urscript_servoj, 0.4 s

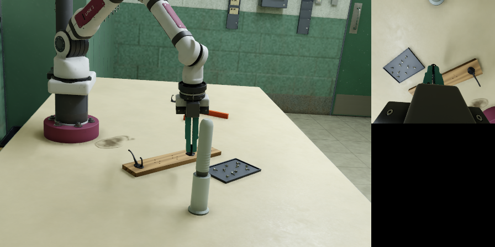R joints 43 43 88 -7 58 27, 354 -289 847, 7 9 -99, -100 2 -7, 4. Camera 238 -1351 1252, 9 95 -31, 99 -7 8
servoj([0.7448, 0.7528, 1.5274, -0.1226, 1.0206, 0.4798])
rq_move(243)

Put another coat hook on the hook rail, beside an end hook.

servoj([0.5945, 0.7129, 1.6403, -0.1032, 0.9664, 0.3344])
rq_move(255)
